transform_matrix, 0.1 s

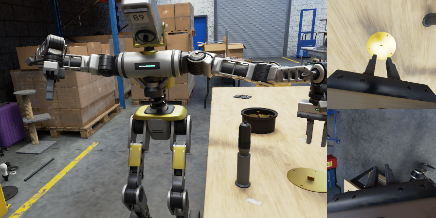R 409 -299 275, 42 0 -91, -78 -50 -37, 19. L 421 607 136, 0 0 -100, -50 -86 0, 28. Base. Camera 1184 308 467, -94 -21 -28, -20 98 -6
right matrix: 0.453 -0.785 0.423 0.409 -0.867 -0.498 0.005 -0.299 0.207 -0.369 -0.906 0.275; gripper: 0.019
left matrix: 0.863 -0.505 0.001 0.421 -0.505 -0.863 -0.003 0.607 0.003 0.002 -1.000 0.136; gripper: 0.028
base: 0.000 0.000 0.000

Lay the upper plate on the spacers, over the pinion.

left matrix: 0.863 -0.505 0.001 0.421 -0.505 -0.863 -0.003 0.607 0.003 0.002 -1.000 0.132
